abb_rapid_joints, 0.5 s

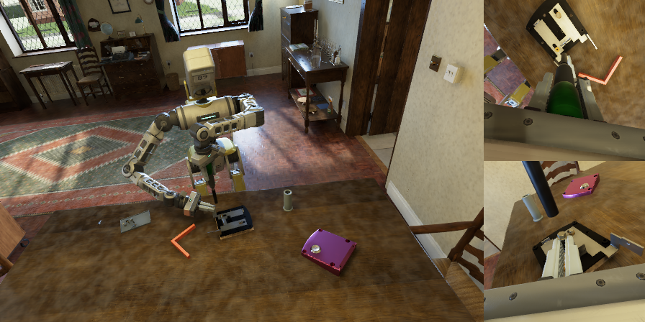R joints 15 49 -43 103 -55 25 -79, 445 -101 104, 46 86 -23, 87 -49 -10, 5. L joints 101 -5 -84 64 -83 100 -76, 458 -79 305, 0 1 -100, 57 -82 -1, 35. Torso joints 414. Base. Camera 1386 -146 987, -80 18 -57, 29 95 -11
T_ROB_R: MoveAbsJ [14.8,49.2,-42.7,102.6,-55.0,24.5,-78.6], vmax, fine, tool0;
T_ROB_R: g_MoveTo 4.9;
T_ROB_L: MoveAbsJ [100.7,-4.9,-84.0,63.6,-83.0,100.0,-75.7], vmax, fine, tool0;
T_ROB_L: g_MoveTo 34.6;
Set_torso [414.1];
Set_base [0.0,0.0,0.0];

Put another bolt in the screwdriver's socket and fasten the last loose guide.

T_ROB_R: MoveAbsJ [15.7,46.6,-41.2,102.0,-55.8,26.7,-83.2], vmax, fine, tool0;
T_ROB_R: g_MoveTo 0.0;
T_ROB_L: MoveAbsJ [100.8,-4.9,-83.9,63.6,-83.0,100.0,-75.7], vmax, fine, tool0;
T_ROB_L: g_MoveTo 0.4;
Set_base [0.1,0.0,0.0];
